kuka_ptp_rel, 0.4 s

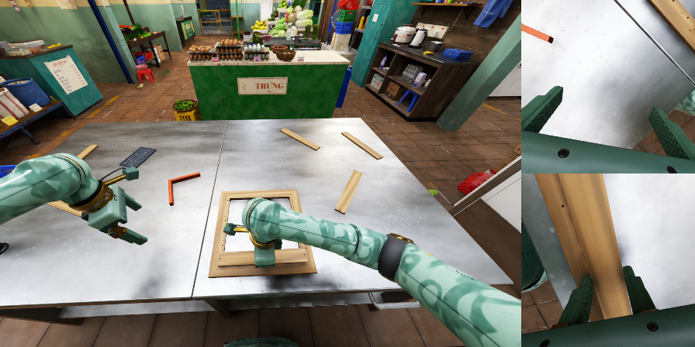R joints 51 14 -71 109 97 -135 41, 359 -18 34, 0 -1 -100, 100 1 0, 38. L joints 51 73 -48 120 109 -97 12, 424 324 134, 11 -18 -98, -86 -50 0, 110. Torso joints 287. Base. Head -2 45. Camera 168 -3 565, 71 -3 -71, -4 -100 0

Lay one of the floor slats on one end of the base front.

R: PTP_REL {A1 -0.12, A2 -0.10, A3 0.06, A4 -0.32, A5 -0.33, A6 0.21, A7 -0.37}
R: GRIP(52.3)
